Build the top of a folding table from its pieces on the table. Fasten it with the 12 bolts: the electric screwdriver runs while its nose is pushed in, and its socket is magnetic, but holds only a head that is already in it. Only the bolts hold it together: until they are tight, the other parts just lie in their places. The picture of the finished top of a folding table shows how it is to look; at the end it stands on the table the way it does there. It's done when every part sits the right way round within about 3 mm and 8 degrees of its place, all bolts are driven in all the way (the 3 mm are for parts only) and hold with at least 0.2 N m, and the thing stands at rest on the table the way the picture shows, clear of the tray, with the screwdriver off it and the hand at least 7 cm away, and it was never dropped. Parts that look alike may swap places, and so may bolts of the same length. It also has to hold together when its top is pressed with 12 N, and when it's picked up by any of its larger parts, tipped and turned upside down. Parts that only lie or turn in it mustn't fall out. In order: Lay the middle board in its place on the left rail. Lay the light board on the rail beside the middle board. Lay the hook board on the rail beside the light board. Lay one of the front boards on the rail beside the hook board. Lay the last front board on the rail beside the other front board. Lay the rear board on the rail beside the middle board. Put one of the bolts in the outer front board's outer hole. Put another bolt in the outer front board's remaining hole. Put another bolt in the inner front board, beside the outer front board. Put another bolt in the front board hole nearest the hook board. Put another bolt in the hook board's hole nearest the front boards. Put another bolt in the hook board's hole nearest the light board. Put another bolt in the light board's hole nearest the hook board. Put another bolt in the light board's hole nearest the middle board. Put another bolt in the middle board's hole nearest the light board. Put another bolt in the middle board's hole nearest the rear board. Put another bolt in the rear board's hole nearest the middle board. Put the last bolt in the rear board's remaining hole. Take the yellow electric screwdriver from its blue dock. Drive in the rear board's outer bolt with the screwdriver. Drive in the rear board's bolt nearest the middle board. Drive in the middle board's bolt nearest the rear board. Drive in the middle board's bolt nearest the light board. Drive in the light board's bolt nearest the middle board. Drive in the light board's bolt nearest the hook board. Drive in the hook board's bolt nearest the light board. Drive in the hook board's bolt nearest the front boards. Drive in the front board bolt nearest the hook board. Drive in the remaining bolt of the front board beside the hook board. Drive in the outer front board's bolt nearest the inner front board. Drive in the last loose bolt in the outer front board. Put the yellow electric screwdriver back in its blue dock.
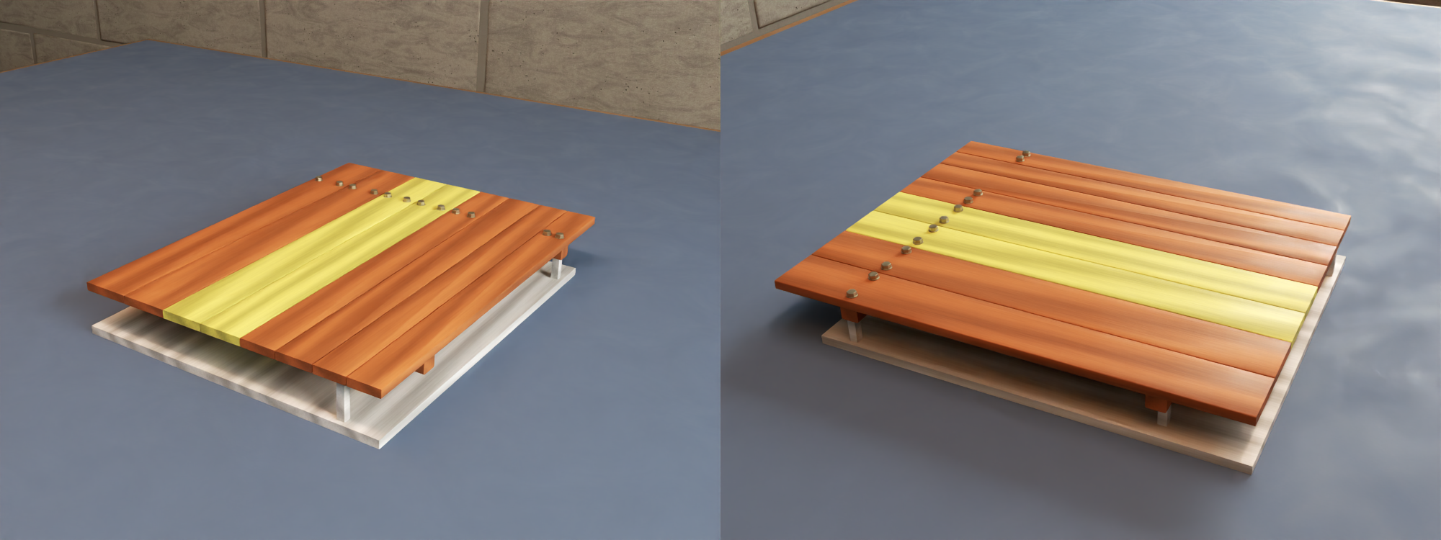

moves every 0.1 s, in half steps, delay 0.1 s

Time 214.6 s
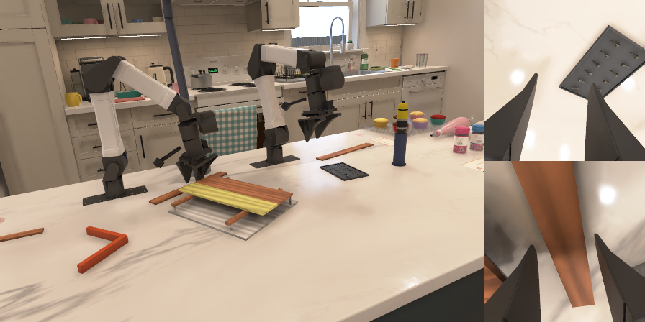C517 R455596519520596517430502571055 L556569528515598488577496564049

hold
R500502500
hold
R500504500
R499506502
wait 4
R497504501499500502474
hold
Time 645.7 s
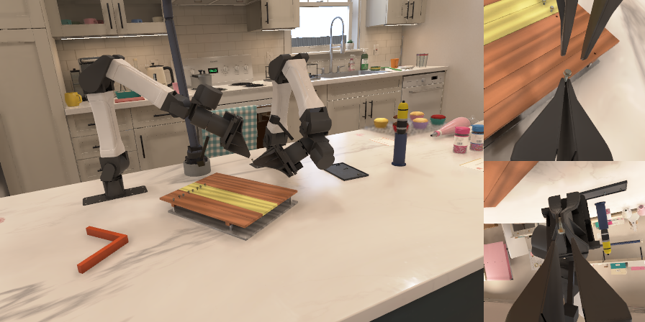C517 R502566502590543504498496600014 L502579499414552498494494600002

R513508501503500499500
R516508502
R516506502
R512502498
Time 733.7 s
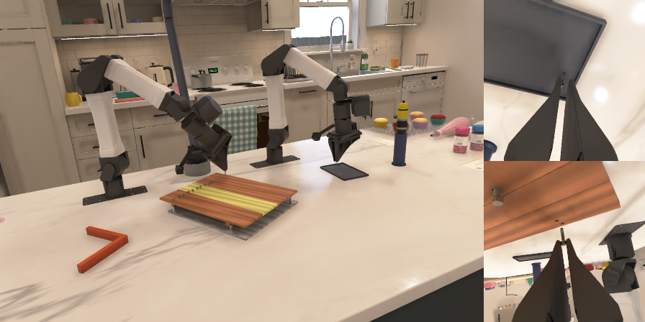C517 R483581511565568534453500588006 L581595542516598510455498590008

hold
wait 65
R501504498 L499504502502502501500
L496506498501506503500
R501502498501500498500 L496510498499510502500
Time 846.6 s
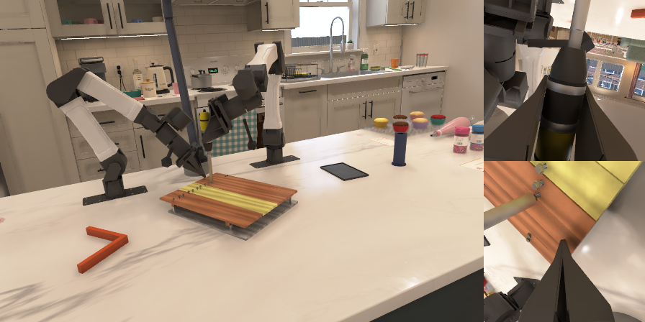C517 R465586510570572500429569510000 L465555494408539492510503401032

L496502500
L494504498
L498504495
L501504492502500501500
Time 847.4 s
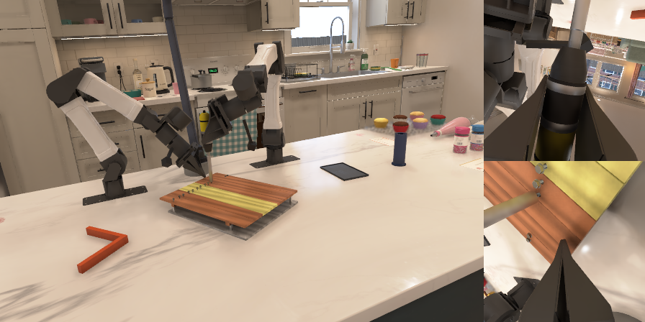C517 R465586510570572500429569510000 L466555493408539492510503401032

L504496506
L500496506
L498498504
L498502499
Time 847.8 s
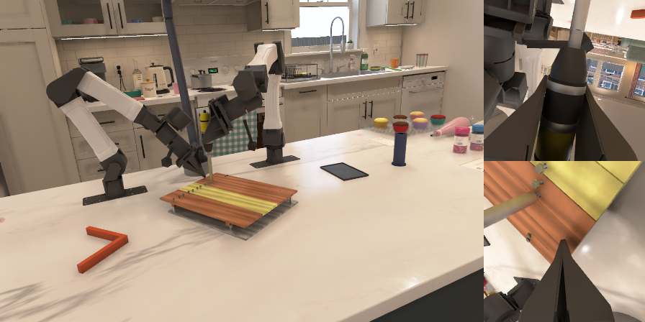C517 R465586510570572500429569510000 L465555494408539493509503400032

L502508501503498497500
L508516501507498494500
L509522504508496492500
L508528506510496491500
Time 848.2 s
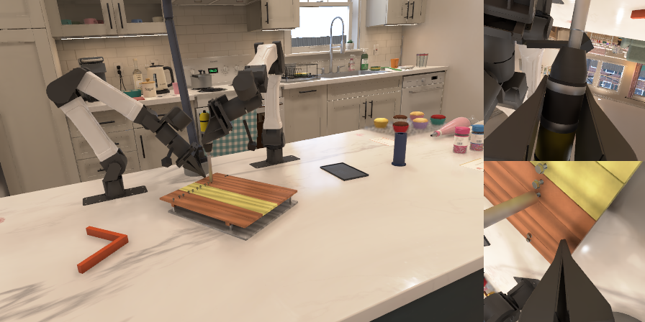C517 R465586510570572500429569510000 L465555493408539493509503401032

L511530505
L510530506
hold
hold
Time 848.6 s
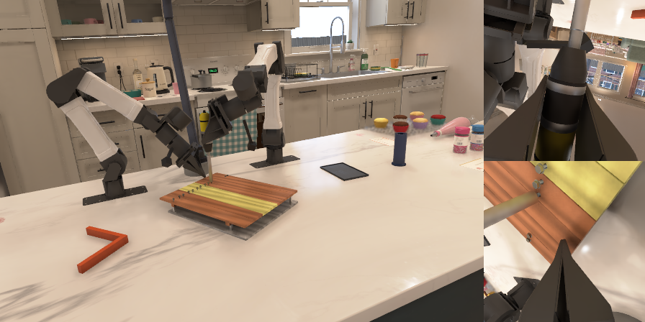C517 R465586510570572500429569510000 L465555493408539493509503401032

hold
hold
hold
hold
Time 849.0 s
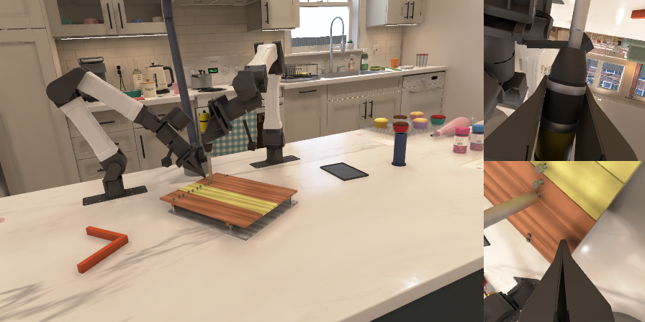C517 R465586510570572500429569510000 L465556494408539493509503401032

hold
hold
hold
hold
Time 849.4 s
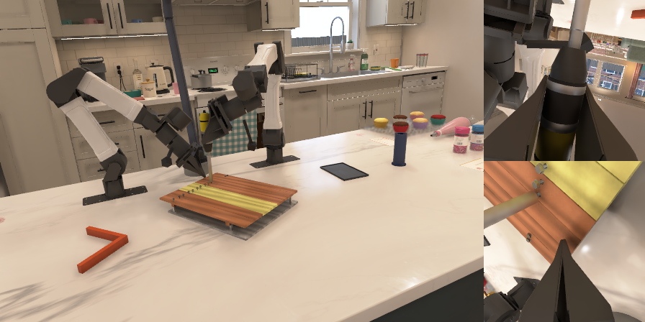C517 R465586510570572500429569510000 L465556494408539493509503401032

hold
hold
hold
hold
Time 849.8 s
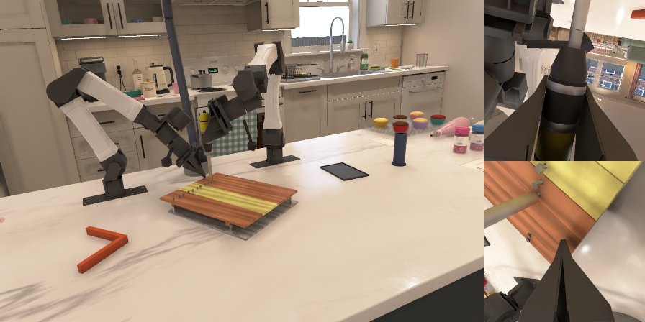C517 R465586510570572500429569510000 L465556494408539493509503401032

hold
hold
hold
hold
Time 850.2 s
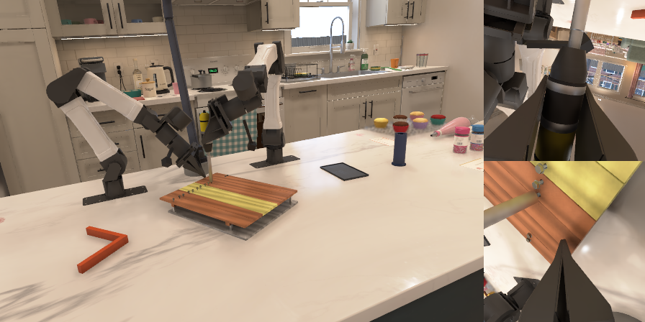C517 R465586510570572500429569510000 L465556494408539493509503401032

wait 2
L513538505514494488500
L517546507516494487500
L522558509520492484500
L525568513524490480500
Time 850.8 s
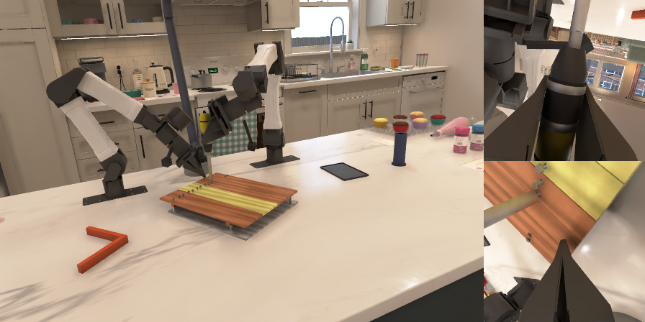C517 R465586510570572500429569510000 L466556493408539493509504401032

L528576516527490477500
L531582519528488475500
L533584520
L533584520
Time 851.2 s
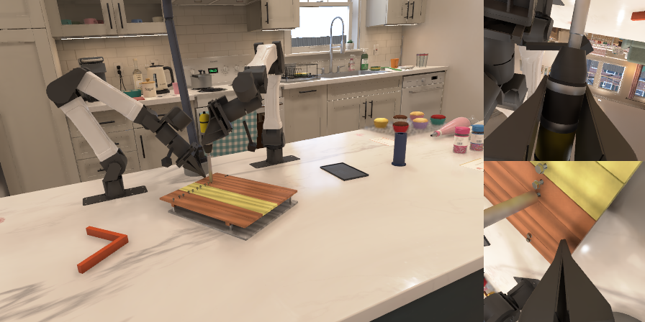C517 R465586510570572500429569510000 L466557493409540493509504401032

hold
hold
hold
L530582521
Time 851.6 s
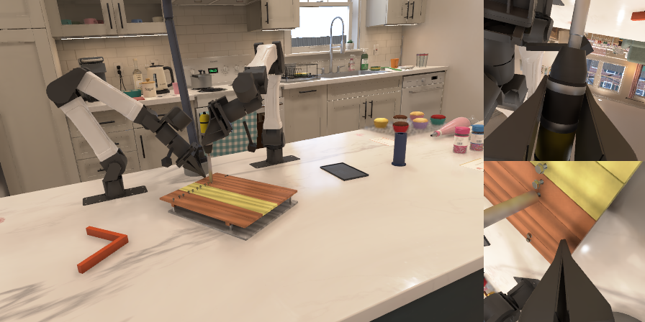C517 R465586510570572500429569510000 L466557493408540493509504401032

hold
L534584518
hold
L530584521
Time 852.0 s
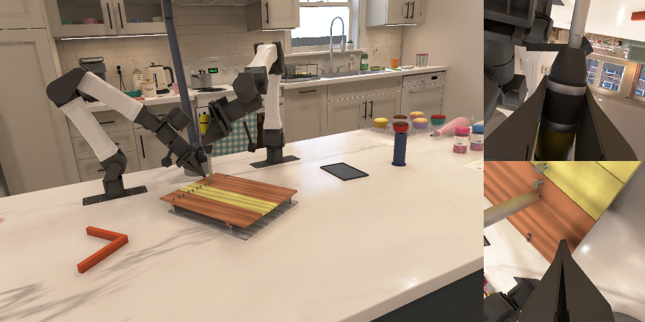C517 R465586510570572500429569510000 L466557493408540493509504401032

hold
hold
hold
hold
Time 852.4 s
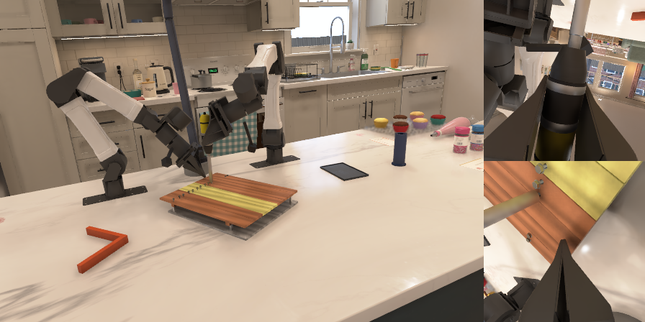C517 R465586510570572500429569510000 L466557493408540493509504401032

hold
hold
L530584521
hold
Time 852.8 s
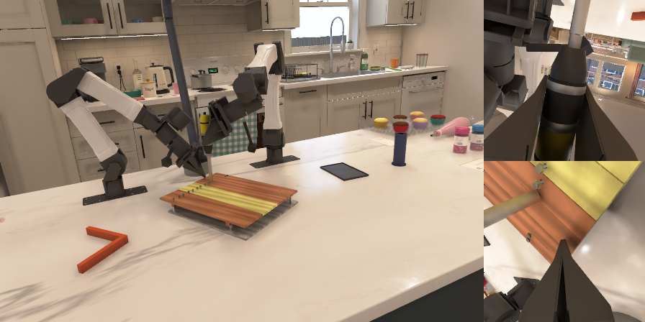C517 R465586510570572500429569510000 L465557494408540493509504400032

L533584520530486474500
hold
L530584521
L530586521
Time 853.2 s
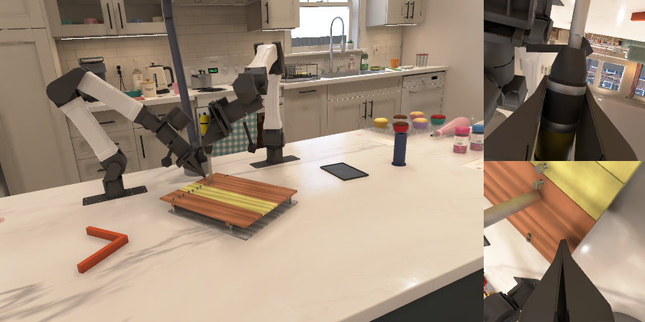C517 R465586510570572500429569510000 L466558493408540493509504401032

hold
hold
L530586521
hold
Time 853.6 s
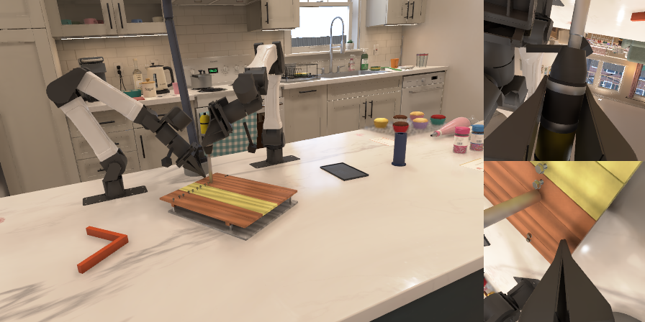C517 R465586510570572500429569510000 L465558494408540493509504401032

hold
L533586520
hold
hold
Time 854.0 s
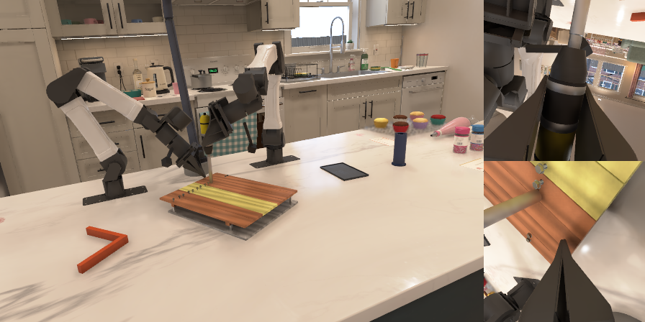C517 R465586510570572500429569510000 L466558493408540493510504401032

L531588524
hold
hold
hold
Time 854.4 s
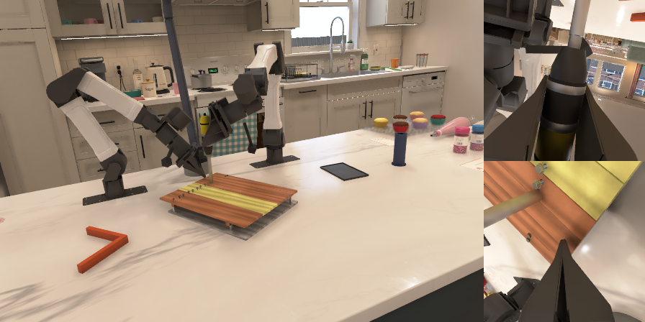C517 R465586510570572500429569510000 L466558493408539493510504401032

hold
hold
hold
hold
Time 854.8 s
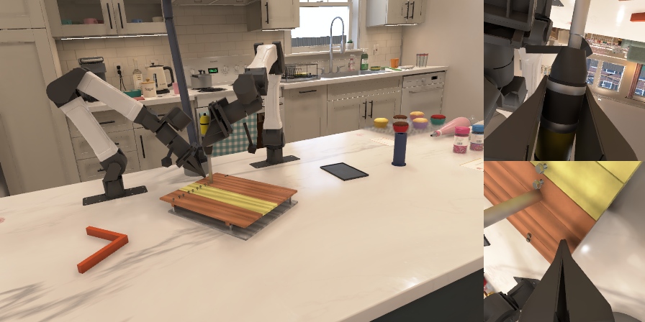C517 R465586510570572500429569510000 L466558493408539493510504401032

hold
hold
hold
hold
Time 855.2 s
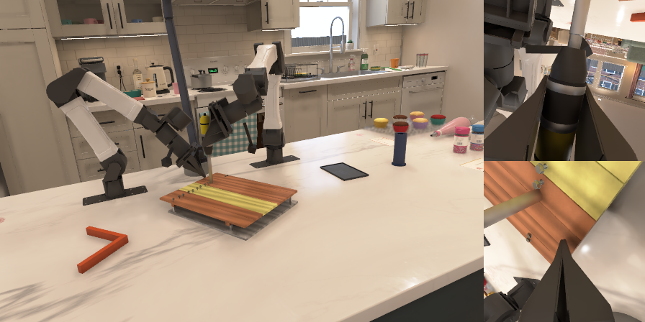C517 R465586510570572500429569510000 L466558493408539493510504401032

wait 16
L530584521
L529580519528488475500
L529572514524490478500
L522562514521492481500
L518548510518492484500
L515536506514492488500
L512524503508494490500
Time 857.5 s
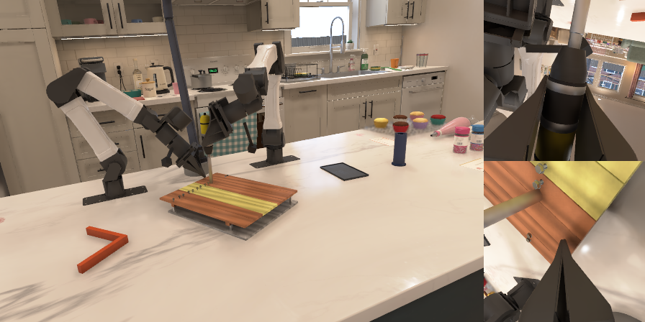C517 R465586510570572500429569510000 L465557493408539493509504401032

L506512502502498494500
L505502498499498497500
L499490497496500500500
L495476496490502504500
L492464494486504507500
L488452493482506512500
L487440490477508514500
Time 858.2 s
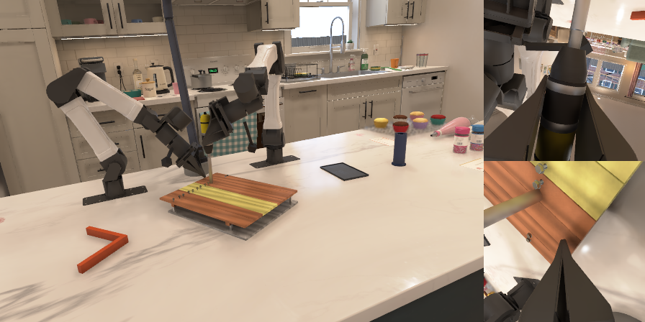C517 R465586510570572500429569510000 L465556493408538493509503400032

L483432493476510516500
L485426489473510517500
L482424492
hold
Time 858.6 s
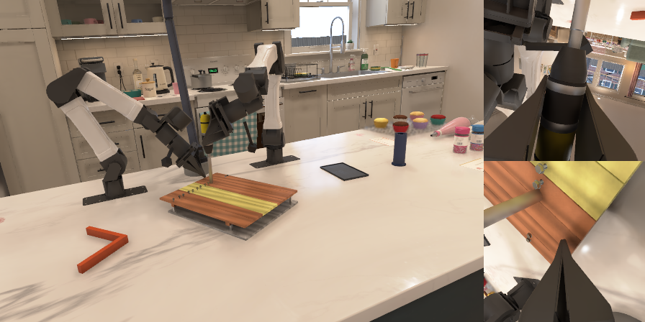C517 R465586510570572500429569510000 L466556493408537492510503401032

hold
L487440495476510516500
hold
hold
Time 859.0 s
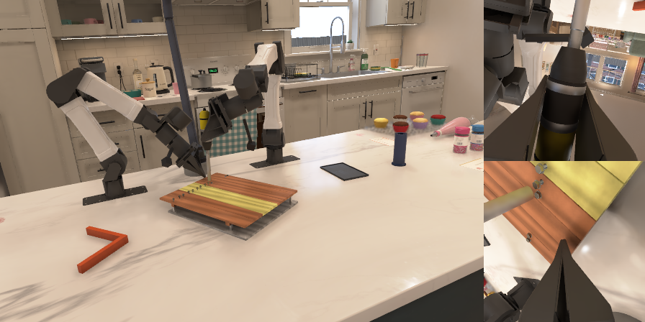C517 R465586510570572500429569510000 L465553493407535492508500400032

hold
hold
hold
hold
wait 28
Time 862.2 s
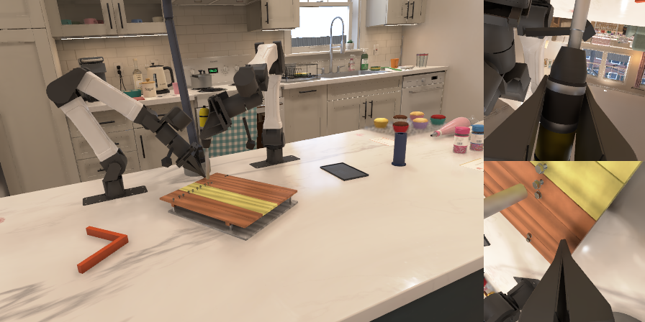C517 R465586510570572500429569510000 L465552493406534492508498400032

hold
hold
hold
hold
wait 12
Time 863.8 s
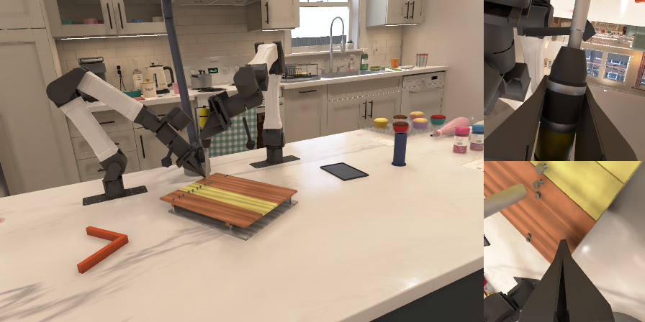C517 R465586510570572500429569510000 L465551493406534492508498400032

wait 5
L487462495488506508500
L486464492491506507500
L487470490494504504500
L485478489497502501500
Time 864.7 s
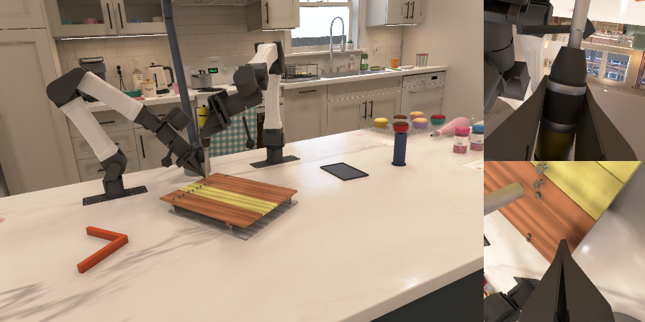C517 R465586510570572500429569510000 L464551492406534492507498400032

L484484491497502501500
L486486492497502503500
L490484494496502505500
L490482494
